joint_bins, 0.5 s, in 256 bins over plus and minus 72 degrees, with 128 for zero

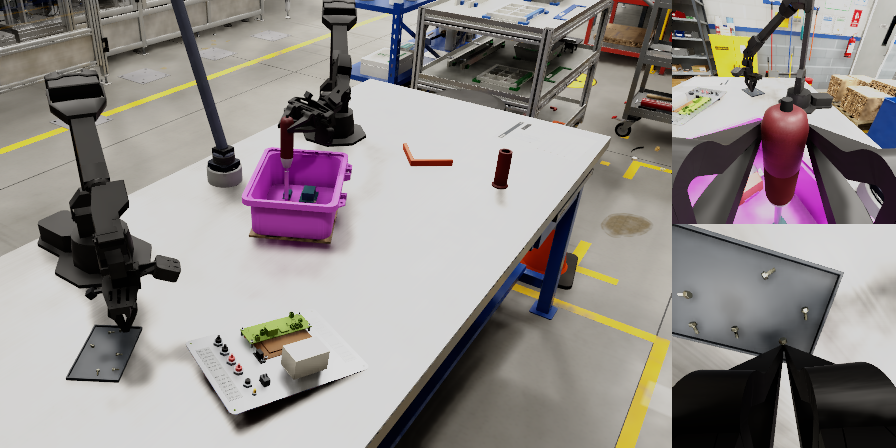R joints -30 0 130 1 49 -81, 314 -617 32, 2 0 -100, -77 64 -1, 2. L joints 54 5 115 101 46 60, 228 -4 221, -18 -96 -23, -98 18 0, 35. Camera 1162 -1195 852, -47 72 -52, 83 56 3

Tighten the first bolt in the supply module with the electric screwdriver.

128 128 128 128 128 128 0 128 128 128 128 128 128 96
